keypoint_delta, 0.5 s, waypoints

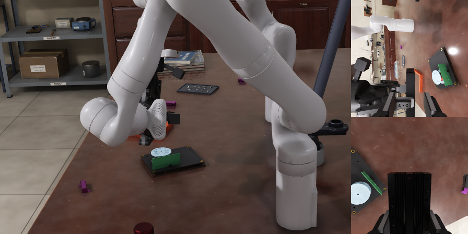R -106 551 1475, -8 95 -31, -26 -32 -91, 50. L -88 527 1362, 25 33 91, -8 94 -32, 41. Camera 1524, -2 36 93, 100 7 0

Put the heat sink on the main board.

R504503504500498495500506513 L496482497487558462505514506
